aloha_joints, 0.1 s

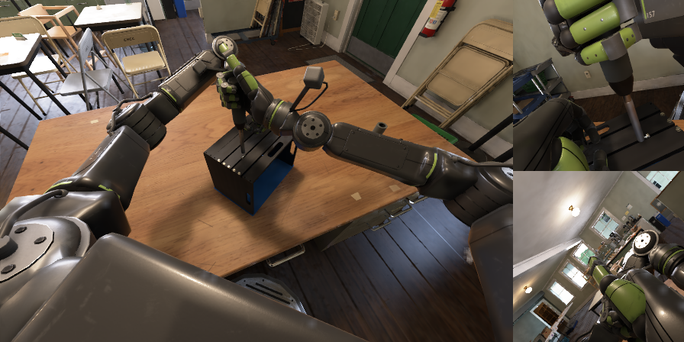R joints 79 12 -86 101 134 9 31, 383 242 407, -46 88 8, 88 45 15, 0, tips 64 95 80, 22 34 63, 5 32 58, -12 29 54, -28 42 70. L joints 70 33 -54 62 120 -108 -66, 471 174 233, -36 -17 -92, 26 93 -27, 3, tips 18 -34 106, 18 -60 108, 6 -44 74, -10 -40 66, -21 -39 60. Torso joints 408. Base. Camera 93 27 607, 56 20 -81, 35 -94 0
[1.228, 0.579, -0.940, 1.077, 2.099, -1.879, -1.150, 0.03, 0.018, -0.034, 0.106, 0.018, -0.060, 0.108, 0.006, -0.044, 0.074, -0.010, -0.040, 0.066, -0.021, -0.039, 0.060, 1.372, 0.215, -1.495, 1.764, 2.333, 0.160, 0.534, 0.00, 0.064, 0.095, 0.080, 0.022, 0.034, 0.063, 0.005, 0.032, 0.058, -0.012, 0.029, 0.054, -0.028, 0.042, 0.070, 0.408, 0.000, 0.000, 0.000]

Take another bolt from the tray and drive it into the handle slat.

[1.228, 0.579, -0.939, 1.078, 2.099, -1.878, -1.149, 0.02, 0.018, -0.034, 0.106, 0.018, -0.060, 0.108, 0.006, -0.043, 0.074, -0.010, -0.041, 0.066, -0.021, -0.039, 0.060, 1.380, 0.220, -1.499, 1.768, 2.337, 0.159, 0.534, 0.00, 0.064, 0.095, 0.080, 0.022, 0.036, 0.062, 0.005, 0.035, 0.056, -0.012, 0.032, 0.050, -0.028, 0.042, 0.069, 0.408, 0.000, 0.000, 0.000]
